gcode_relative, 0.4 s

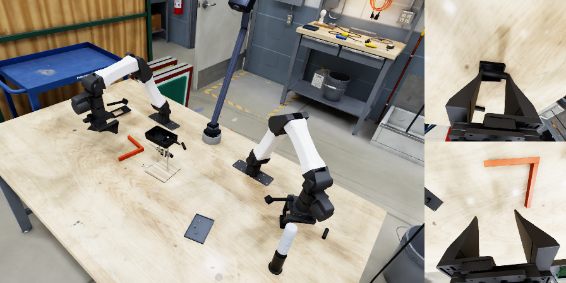R 398 -296 115, -4 1 -100, -2 100 1, 75. L 227 546 44, -15 -10 -98, -85 -49 18, 49. Camera 1019 725 921, -65 -46 -60, -63 77 9

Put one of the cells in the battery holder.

T2 G91 G1 X2.0 Y-0.9 Z-9.3 A0.2 B0.0 C-0.1 S43.8
